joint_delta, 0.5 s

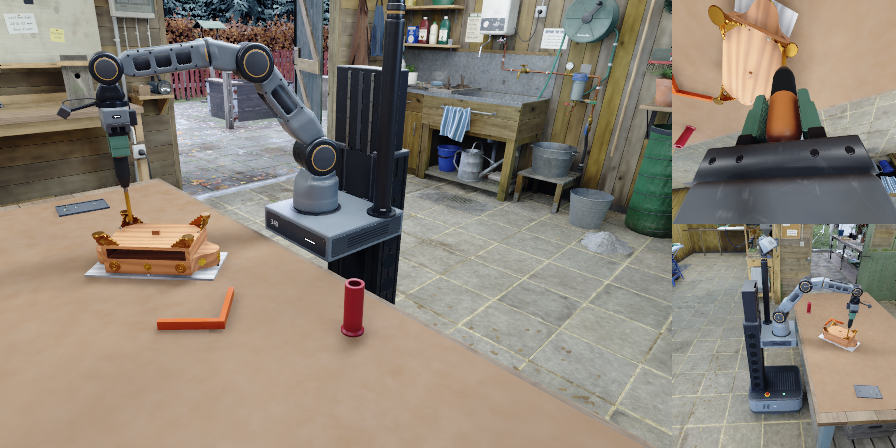R joints 16 29 69 0 82 -6, 562 -147 282, -1 -1 -100, -18 -98 1, 34. Torso joints 423. Base. Camera 903 994 549, -63 -67 -39, -74 68 3

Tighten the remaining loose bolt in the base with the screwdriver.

R494501473500525506486 B500500500
